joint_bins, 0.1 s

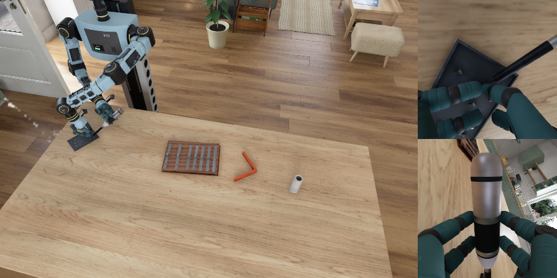R joints -2 15 -47 107 11 -13 24, 425 106 72, 64 75 -17, 44 -17 88, 26, tips 19 -21 131, 19 21 130, -19 21 130, -19 -21 130. L joints 77 -10 -104 41 81 -85 -38, 528 5 19, 1 27 -96, 5 96 27, 0, tips 1 -1 133, 19 -13 105, -19 -13 106, -19 13 106. Torso joints 659. Base. Camera 1325 888 1166, -62 -15 -77, -22 97 -1

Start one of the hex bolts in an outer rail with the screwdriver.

127 128 128 130 127 127 128 25 128 128 128 128 128 128 128 128 128 128 128 128 129 128 128 129 128 127 128 0 128 128 128 128 128 128 128 128 128 128 128 128 128 128 128 128
